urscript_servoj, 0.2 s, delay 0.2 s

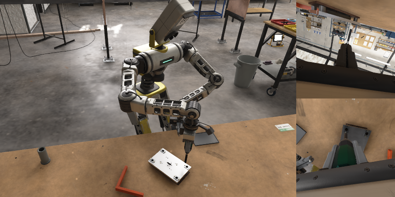R joints 84 43 -79 77 84 -94 2, 536 -264 172, 3 2 -100, 53 -85 0, 35. L joints 65 8 -119 102 -39 -63 -68, 393 -153 90, 70 -71 -12, 71 70 0, 2. Torso joints 380. Base. Camera 944 -883 925, -62 55 -57, 65 76 2
servoj([1.4731, 0.7488, -1.3875, 1.3510, 1.4735, -1.6395, 0.0356]) # right
rq_move(175) # right
servoj([1.1293, 0.1383, -2.0795, 1.7885, -0.6748, -1.0941, -1.1801]) # left
rq_move(251) # left
set_torso([0.380])
set_base([0.000, 0.000, 0.0000])

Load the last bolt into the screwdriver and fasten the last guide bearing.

servoj([1.4883, 0.7852, -1.3644, 1.5289, 1.4985, -1.6870, 0.1768]) # right
rq_move(197) # right
servoj([1.1292, 0.1386, -2.0799, 1.7895, -0.6753, -1.0950, -1.1806]) # left
rq_move(255) # left
set_base([0.000, 0.000, -0.0002])
